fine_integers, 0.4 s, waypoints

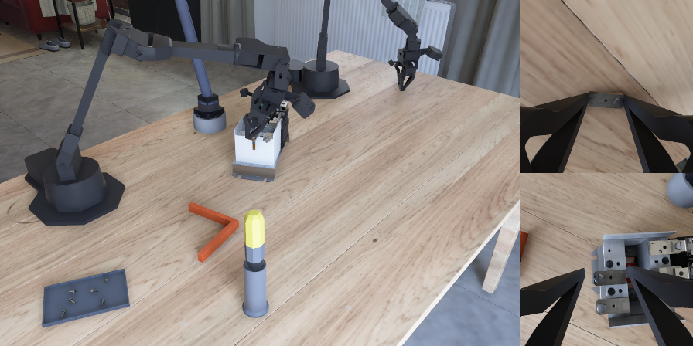R 288 -102 126, -33 -12 -94, -49 87 6, 50. L 283 659 15, -5 9 -99, -65 75 10, 39. Camera 1019 -832 664, -59 60 -54, 72 69 -1
28816,-10189,12648,7163,-26896,429,5007,28293,65859,1508,10879,-29252,-1620,3925

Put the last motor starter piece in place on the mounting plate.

30076,-14243,15962,6180,-27495,271,5007,28274,65880,1512,10883,-29228,-1614,2924
